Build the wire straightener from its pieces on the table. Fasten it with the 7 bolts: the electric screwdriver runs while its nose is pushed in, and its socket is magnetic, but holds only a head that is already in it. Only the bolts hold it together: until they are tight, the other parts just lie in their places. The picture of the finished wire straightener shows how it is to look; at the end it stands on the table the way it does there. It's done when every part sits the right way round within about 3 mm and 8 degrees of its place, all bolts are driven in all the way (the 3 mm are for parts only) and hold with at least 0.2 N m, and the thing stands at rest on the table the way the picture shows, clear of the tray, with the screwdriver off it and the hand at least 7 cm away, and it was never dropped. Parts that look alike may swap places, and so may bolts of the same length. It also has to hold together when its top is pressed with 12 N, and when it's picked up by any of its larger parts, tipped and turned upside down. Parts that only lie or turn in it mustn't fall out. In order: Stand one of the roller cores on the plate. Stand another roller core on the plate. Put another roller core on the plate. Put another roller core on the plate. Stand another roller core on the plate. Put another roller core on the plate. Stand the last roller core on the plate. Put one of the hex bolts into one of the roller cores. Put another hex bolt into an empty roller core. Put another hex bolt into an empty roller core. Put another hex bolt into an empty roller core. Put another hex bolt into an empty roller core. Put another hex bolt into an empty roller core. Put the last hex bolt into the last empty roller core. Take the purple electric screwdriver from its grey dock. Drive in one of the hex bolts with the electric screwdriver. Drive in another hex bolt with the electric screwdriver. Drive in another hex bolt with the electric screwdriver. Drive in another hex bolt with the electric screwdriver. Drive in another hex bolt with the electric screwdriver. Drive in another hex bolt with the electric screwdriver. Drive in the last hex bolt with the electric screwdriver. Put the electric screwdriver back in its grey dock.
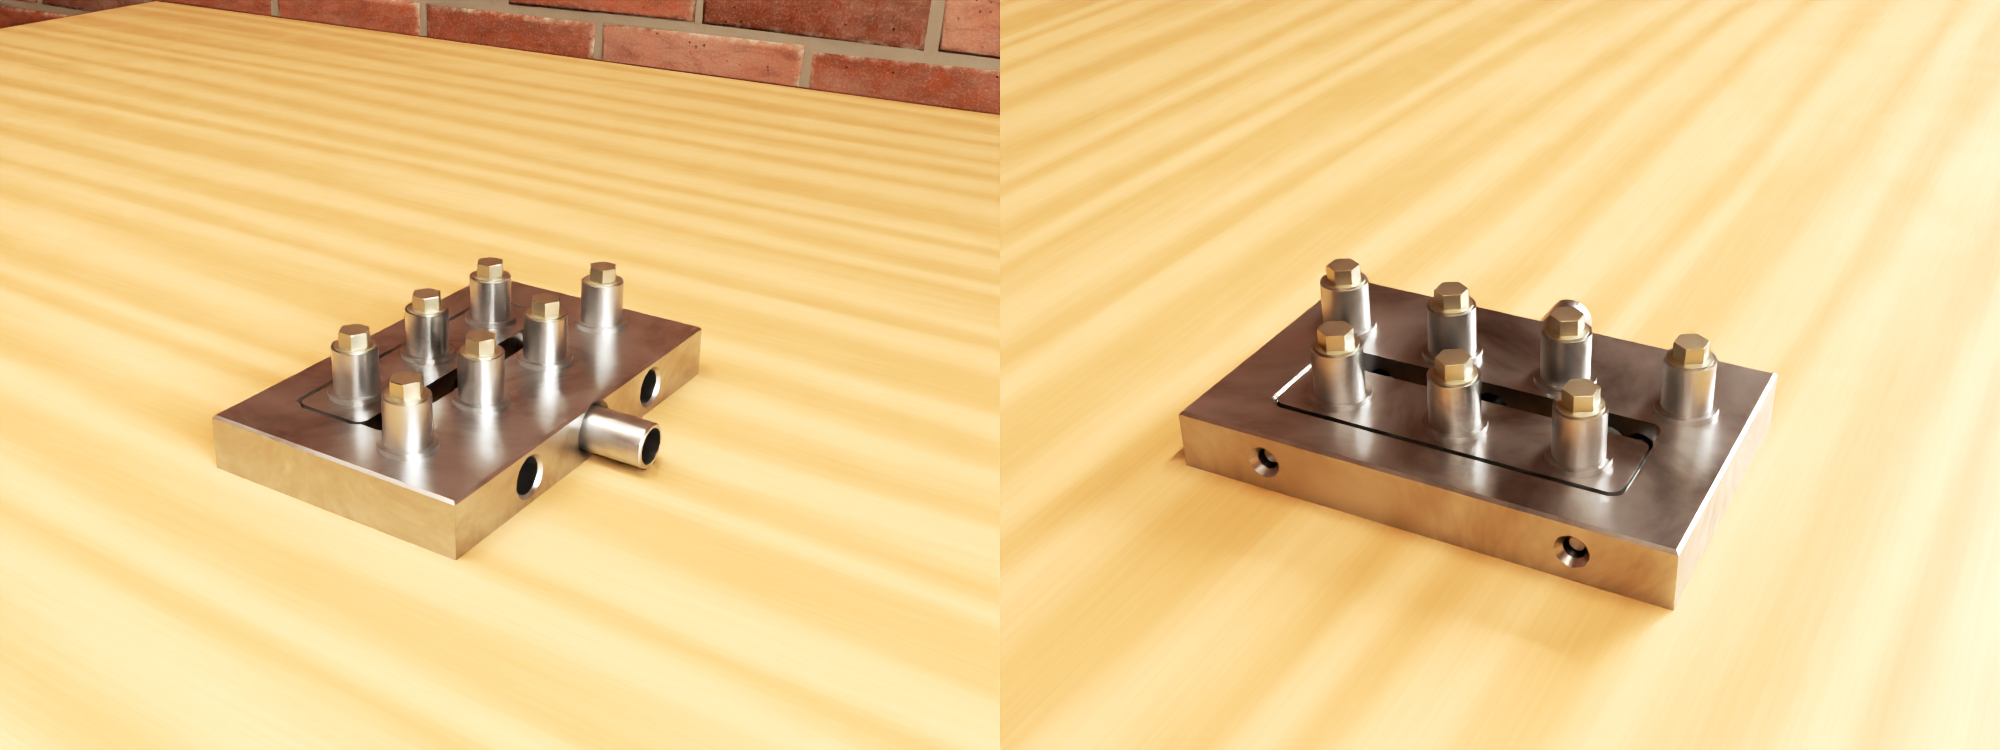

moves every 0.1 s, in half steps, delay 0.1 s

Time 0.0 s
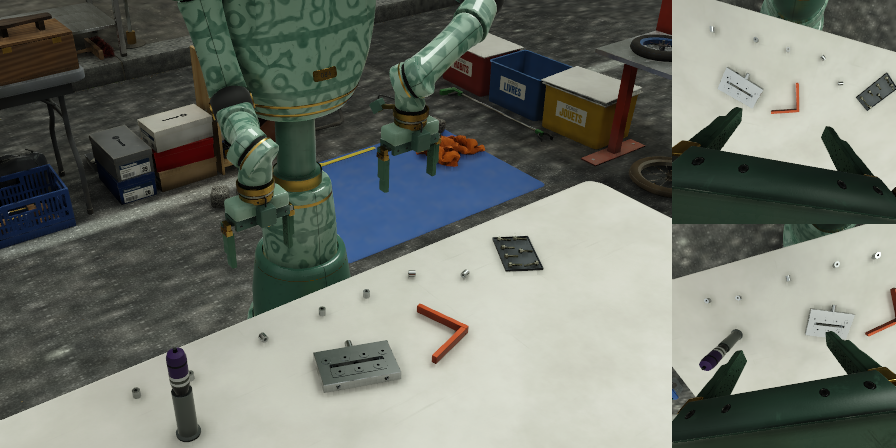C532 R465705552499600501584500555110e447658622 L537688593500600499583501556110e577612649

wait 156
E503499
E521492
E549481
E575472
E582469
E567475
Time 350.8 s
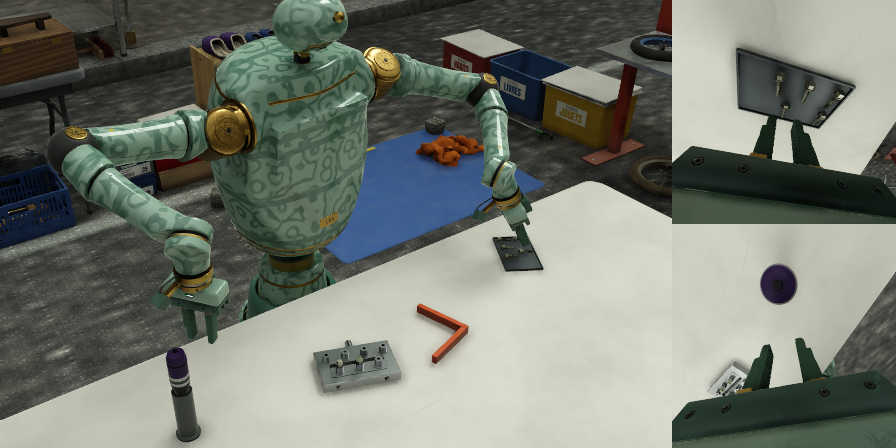C532 R438735527500600498406500535032e381656565 L619770659541591504488501599022e596694724

L500508500503498486500
L503522500502498483500
L504536499502500483500
L503532500
L500518500500500497500
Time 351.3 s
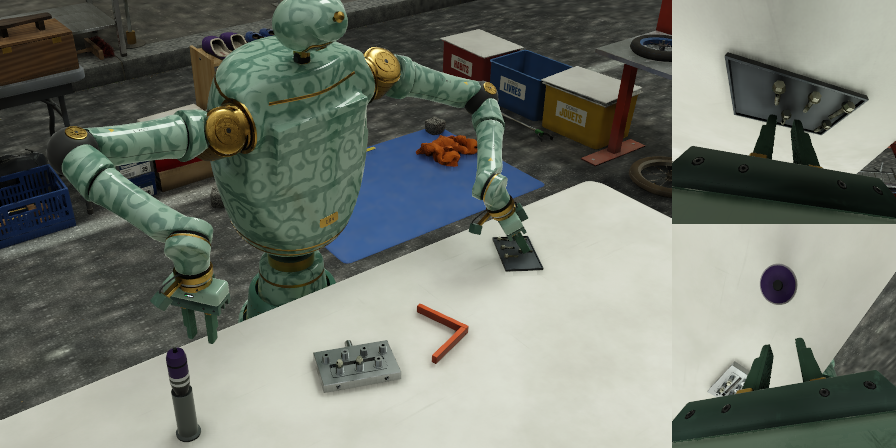C532 R438735527500600498406500535032e381656565 L620777659552585506487501599022e595700721

L500506500
L500502500
hold
hold
L499498501500500500479
hold
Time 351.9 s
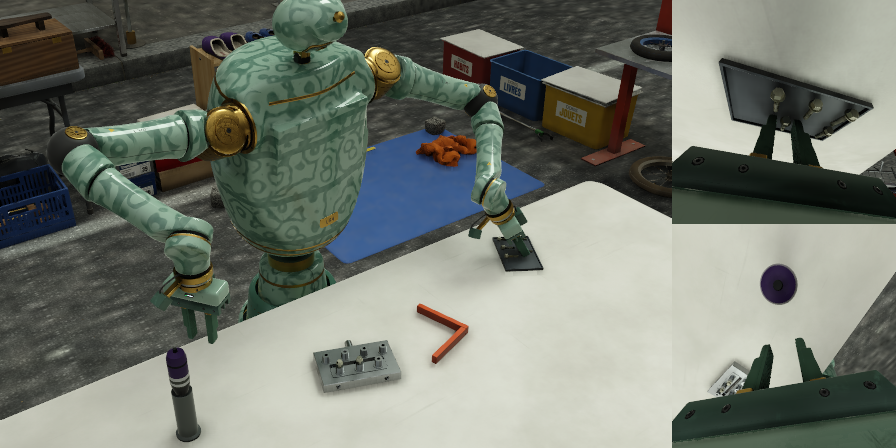C532 R438735527500600498406500535032e381656565 L620778659552585506487501599022e595700721

hold
hold
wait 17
L500494500
L500488500
L503466497
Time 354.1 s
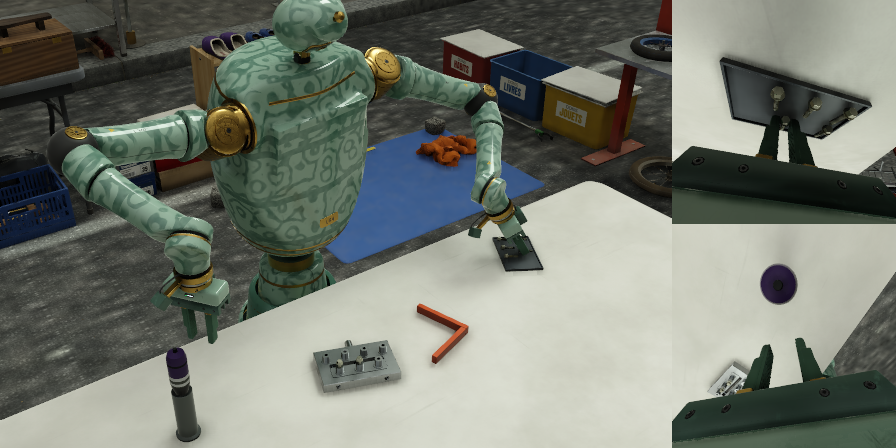C532 R438735527500600498406500535032e381656565 L620777659552585506487501599014e595700721

L505440491
L508422474
L508416455
L496424435499498501500
L483436423496498504500e516488437
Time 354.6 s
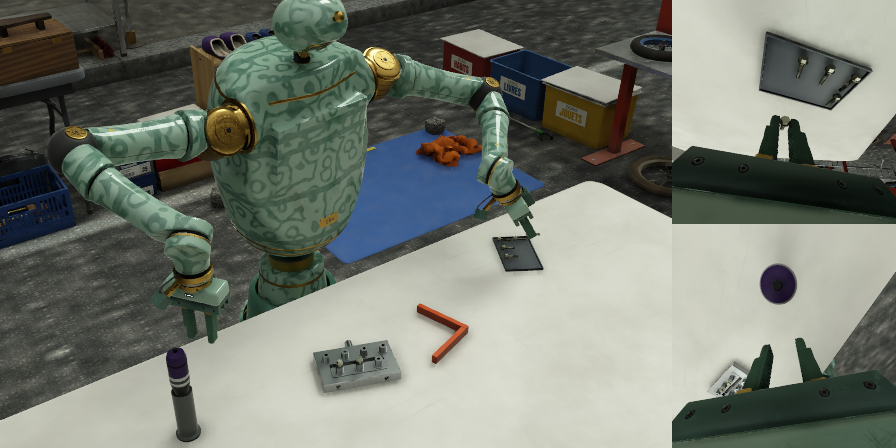C532 R438735527500600498406500535032e381656565 L621757649551586505487502599014e598695716

L471450414493498510500
L463462412489496514500
L453472413488496519500
L447476413485496522500
L445484419483494523500
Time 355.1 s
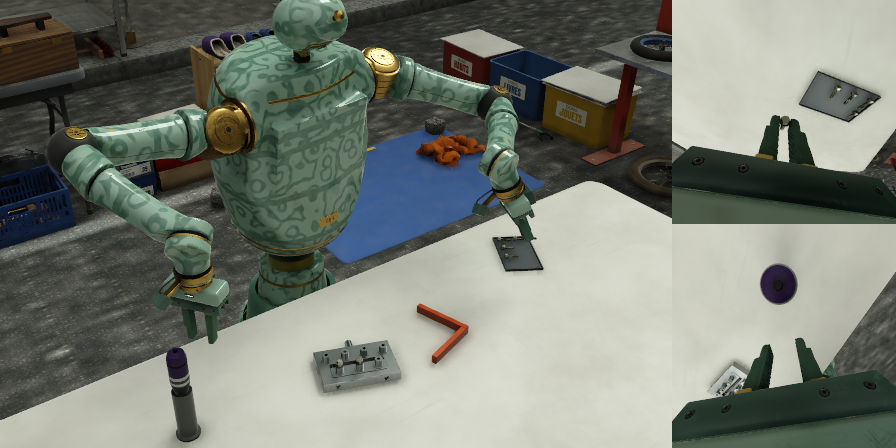C532 R438735527500600498406500535032e381656564 L610747625538592498482509598014e600694697

L442490422484494526500
L439496425484494529500
L438496423482492530500
L433498422482492530500
L431498425484494531500
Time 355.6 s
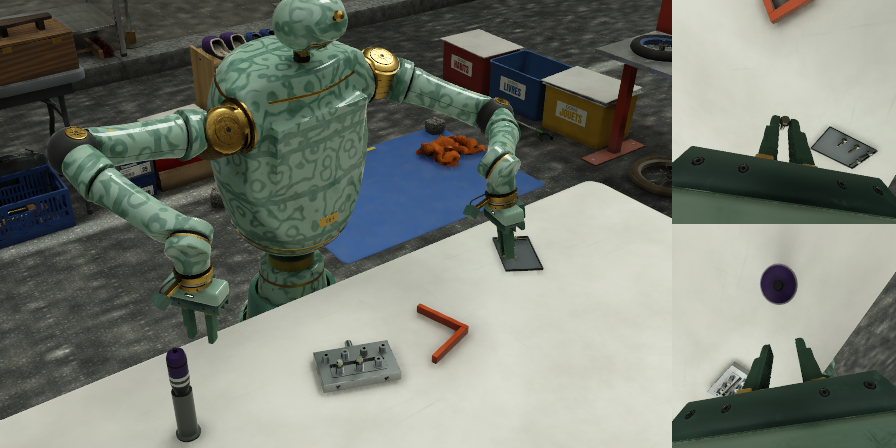C532 R438735527500600498406500535032e381656564 L592745603513598485472518594014e597696682

L432498429484492531500
L434500431485492533500
L431504431485492536500
L428508431485492536500
L427510435487492534500
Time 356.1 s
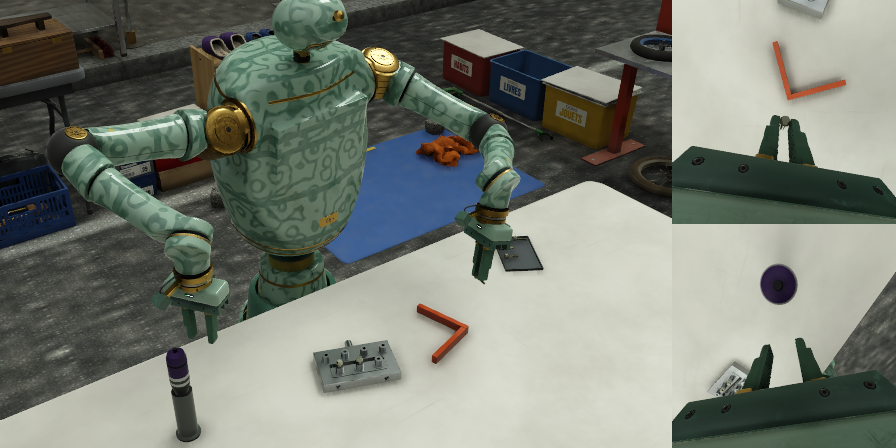C532 R438735527500600498406500535032e381656564 L573746583482595473459518589014e591701670

L424510441488492533500
L422510439489492534500
L420508437489494534500
L417510437489494534500
L417512437491494533500
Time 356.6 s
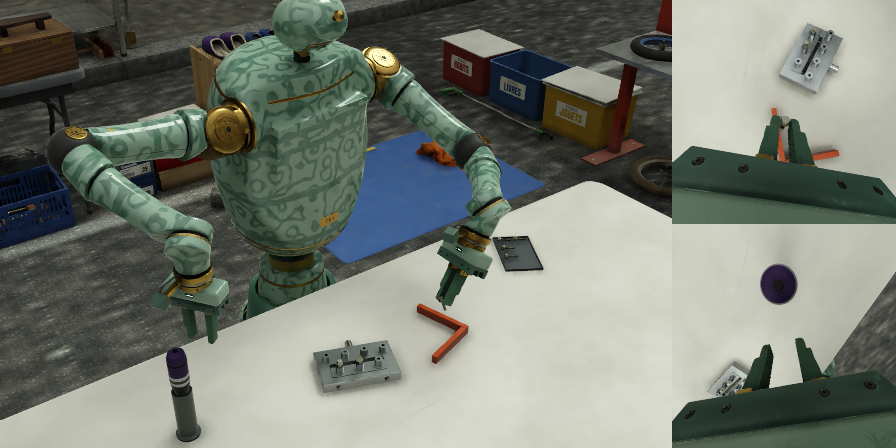C532 R438735526500600498406500535032e381655564 L551748565455581462448510585014e579709658

L415518441492494531500
L413520447492496528500
L414526456495496523500
L420534465496496518500
L439544480497498511500
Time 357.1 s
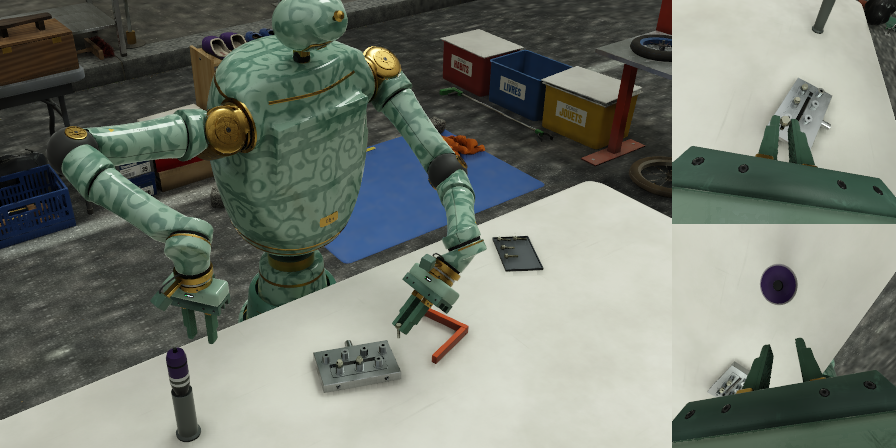C532 R438735526500600498406500535032e381655564 L526755551437565457444500583014e563715647

L460550495
L482538502
L494520503
L500508503
hold
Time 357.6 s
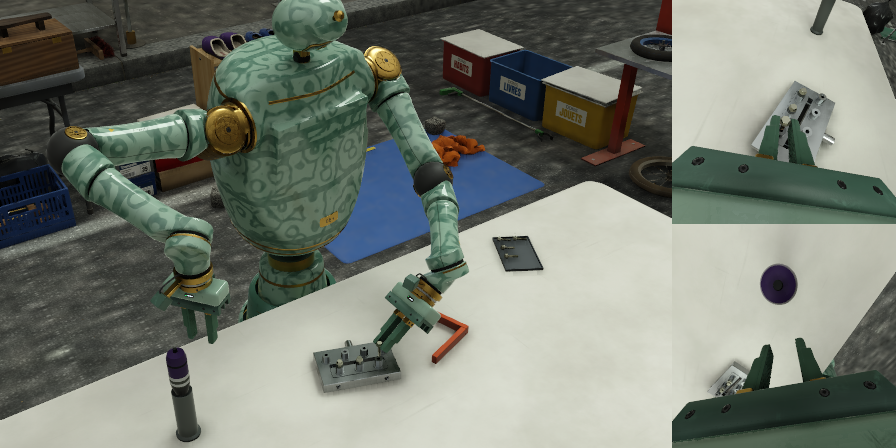C532 R438735527500600498406500535032e381656564 L522762551437564457443500582014e557718646

hold
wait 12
L499502501
L499504501
L499504501
L500504500
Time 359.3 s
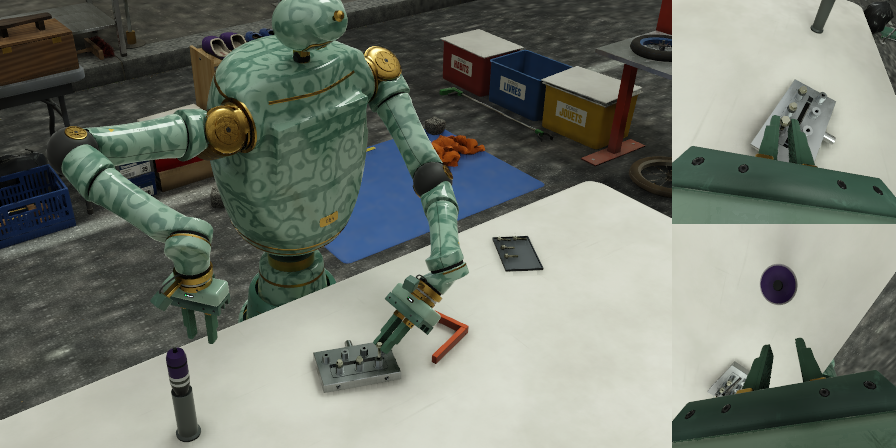C532 R438735527500600498406500535032e381656564 L522763551437564457443500582014e557719646

hold
L500502500
L500502500
L500502500
L501502501
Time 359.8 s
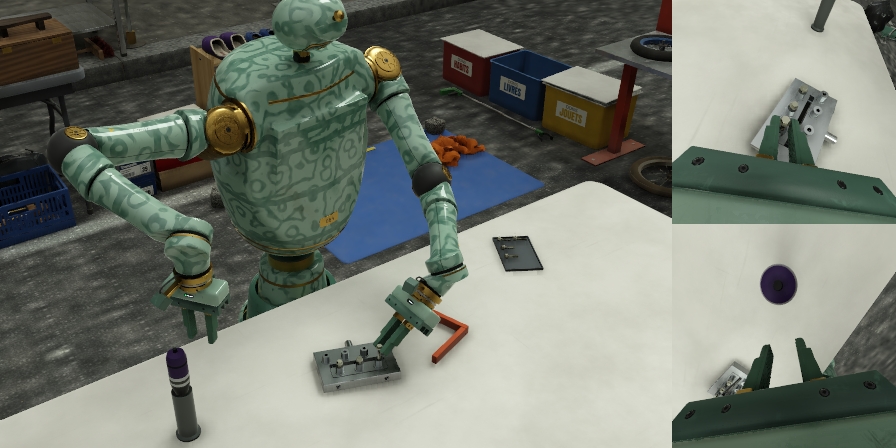C532 R438735527500600498406500535032e381656564 L522764551437564457444500583014e556719646

L501502501
L500502500
hold
L499502501
L499504501
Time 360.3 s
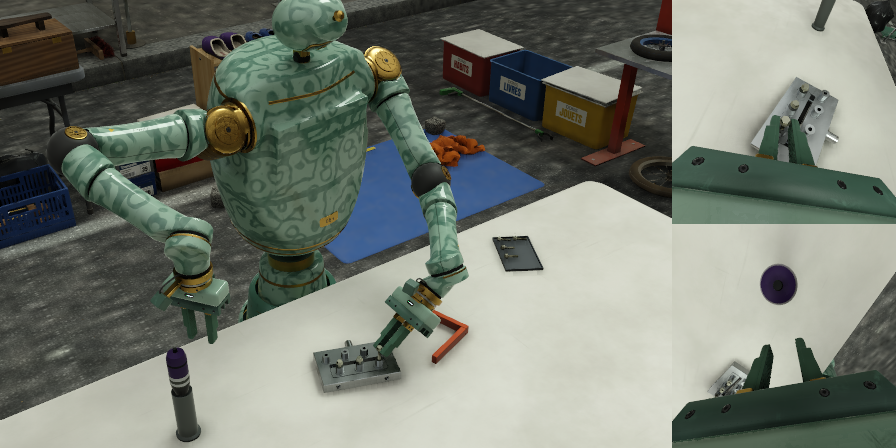C532 R438735526500600498406500535032e381656564 L522765551437564457443500582014e556719646

L499508501
L497508500
L499510499
L500510500
L500508503
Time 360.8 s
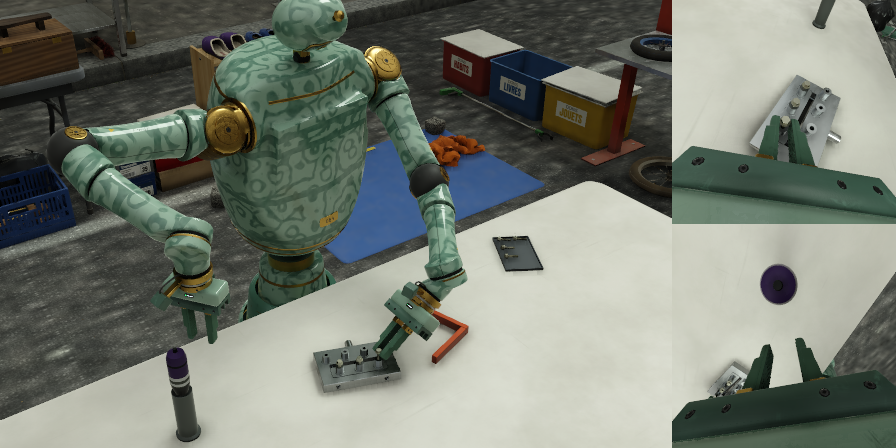C532 R438735527500600498406500535032e381656564 L522767551437564457444500583014e554719645

L500508503
L501508501
L500508500
hold
hold
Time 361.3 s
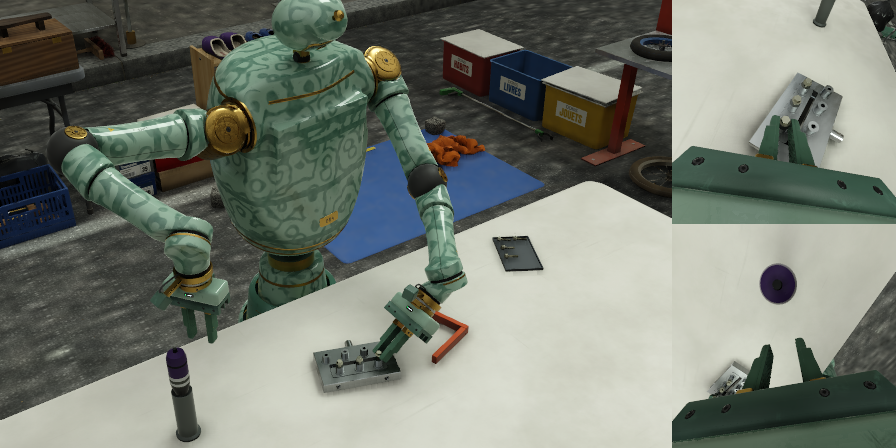C532 R438735527500600498406500535032e381656564 L522769551436564457444500583014e554719645

hold
hold
hold
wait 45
L500504503
L500502503
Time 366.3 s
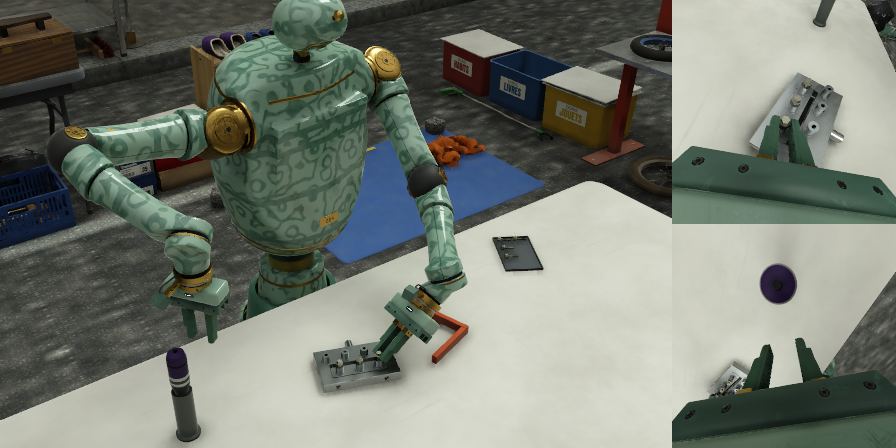C532 R438735527500600498406500535032e381656564 L522769551437564456443500582014e554719645

hold
L499502501501500499514
L500502500500500500508
L500502500500500500500
hold
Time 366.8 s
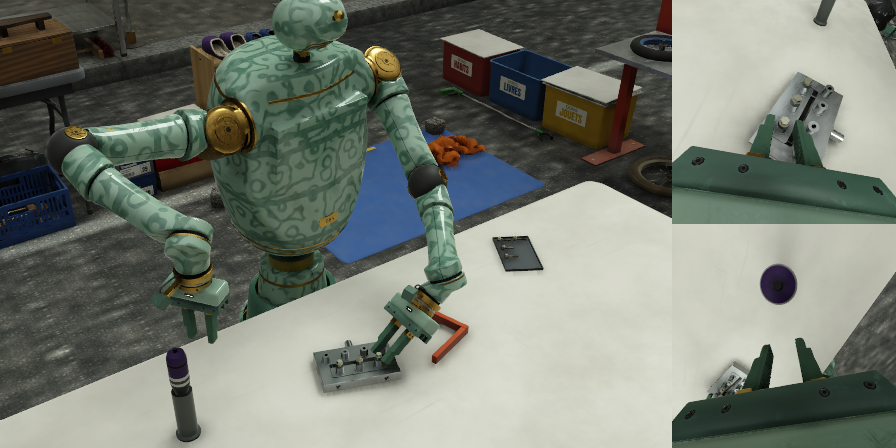C532 R438735527500600498406500535032e381656564 L522769551437564456443500582022e554719645

L500496503
L500494503
L500490503
L499482501
L501468504
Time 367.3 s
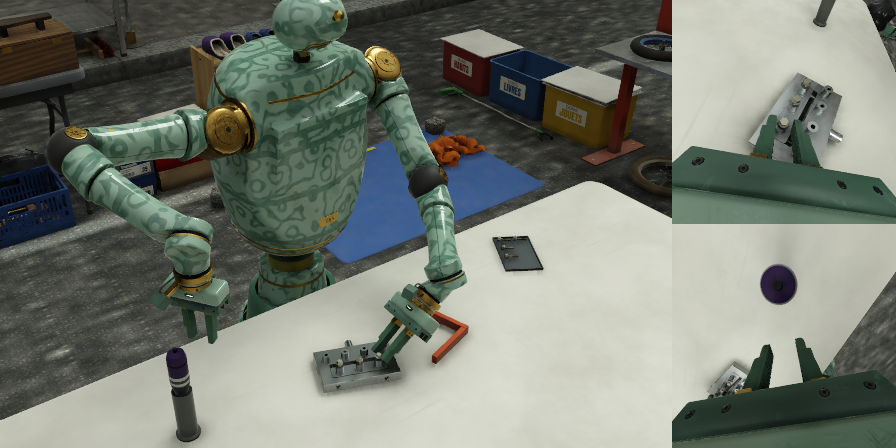C532 R438735526500600498406500535032e381655564 L522767551437564457443500582022e555719646

L509450514
L522438529501500499500
L538444547501502493500
L552456561503502489500
L561472572504504484500
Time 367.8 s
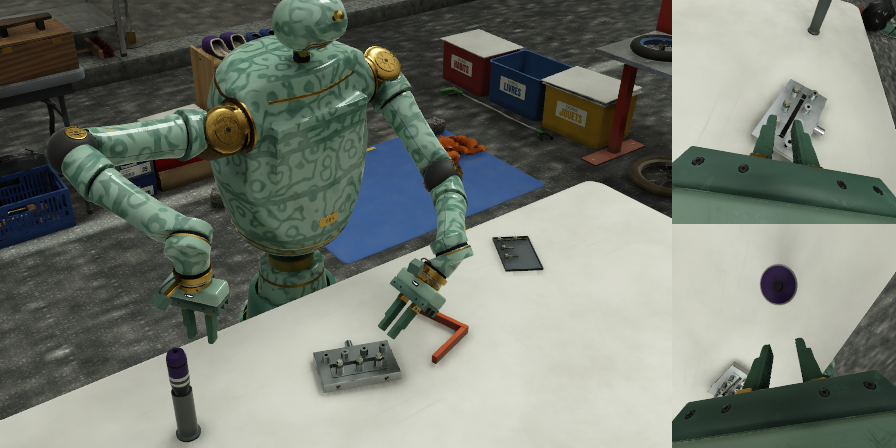C532 R438735527500600499406500535032e381655564 L528754559440567457443502582022e570719656

L564484578505504480500
L565490579508504477500
L565492576509506476500
L562494574509506473500
L561498572511506471500e539476546
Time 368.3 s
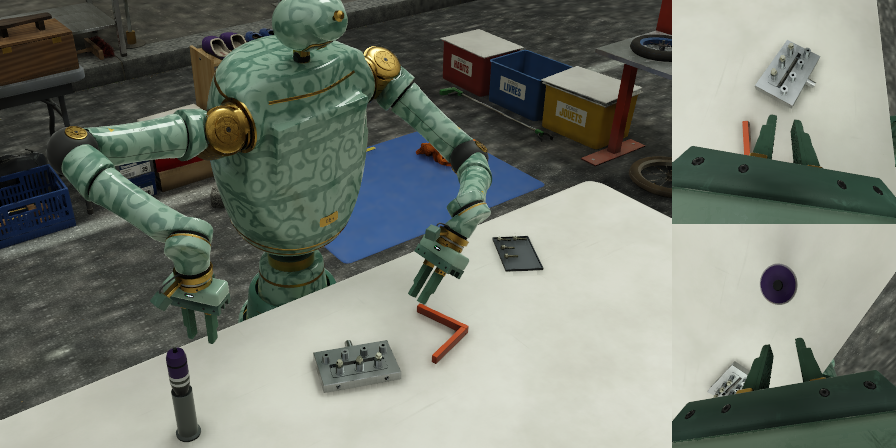C532 R438735527500600499406500535032e381656564 L546750580454581463447509584022e585713672

L562502574511508471500
L564506575512508470500
L565508576512508470500
L567510578514508469500
L567508578515508470500
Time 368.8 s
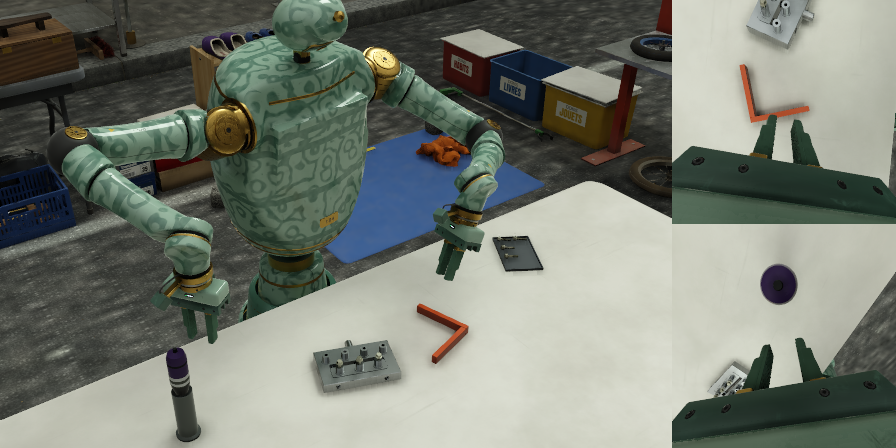C532 R438735527500600498406500535032e381656565 L563751600477594473456515589022e594706686

L567508578515506470500
L567508578515506470500
L567506578516508469500e511482546
L568508576518508470500
L568510576518508470500
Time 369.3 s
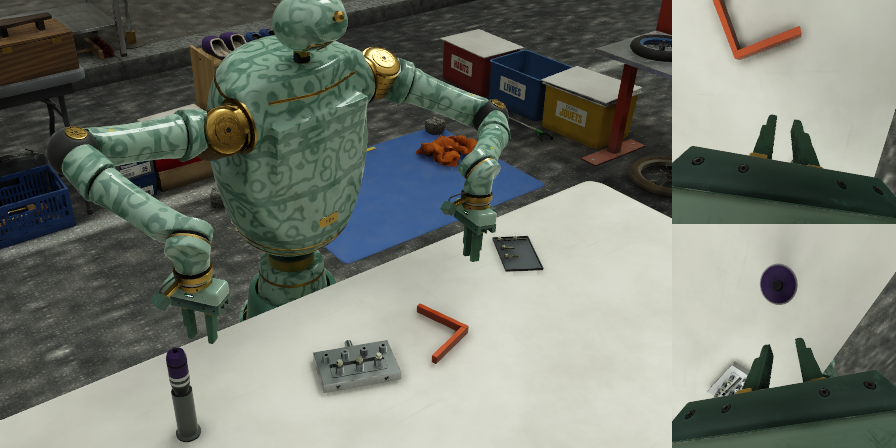C532 R438735527500600498406500535032e381656565 L583754623507599488467513593022e598700700

L565512579518508473500
L564516581518508473500
L564518575518508473500
L562522571516506474500
L558528567515504478500
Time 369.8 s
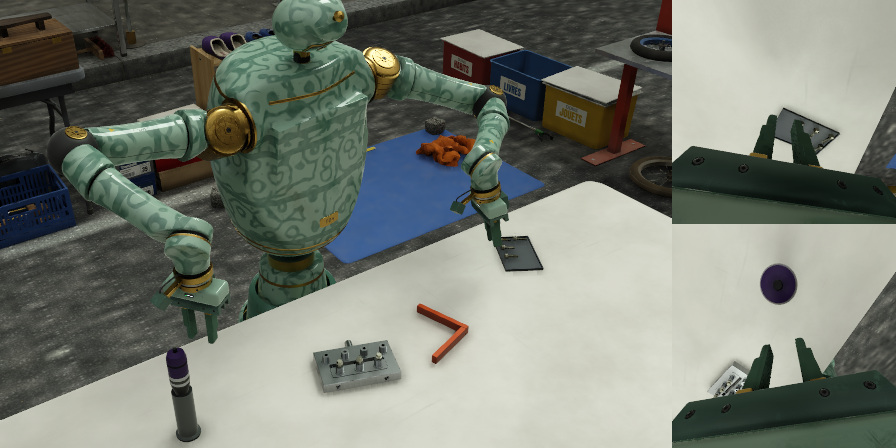C532 R438735527500600498406500535032e381656565 L599758642529596501476506597022e598697713

L549536558512504484500
L533544538507502490500
L516544518503502494500
L504532507
L500518503
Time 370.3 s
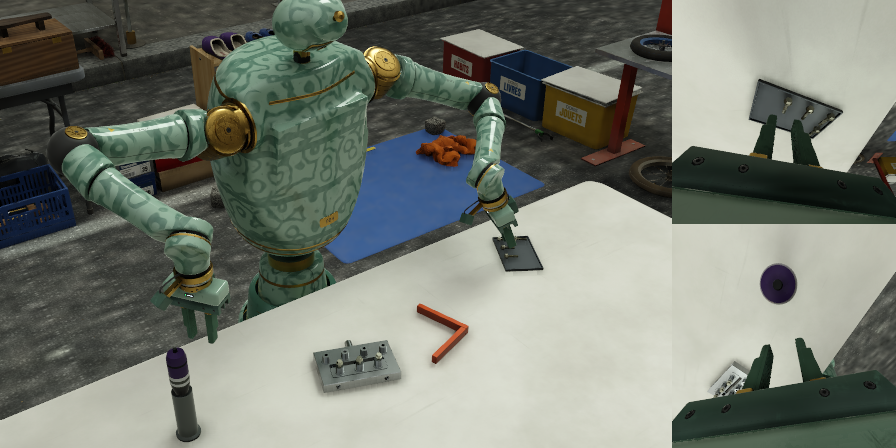C532 R438735527500600498406500535032e381656565 L609769653540592507479501598022e596699718

hold
hold
L499500499
hold
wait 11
L500502500501500493500
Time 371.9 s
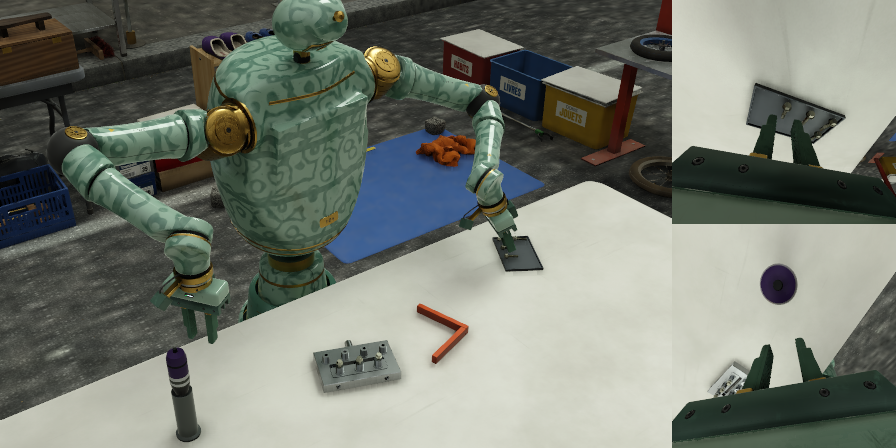C532 R438735527500600498406500535032e381656564 L609771653540591507479501598022e596700718

L501510501504502484500
L503524503504502482500
L504536504504502484500
L503530503501502490500
L501518501
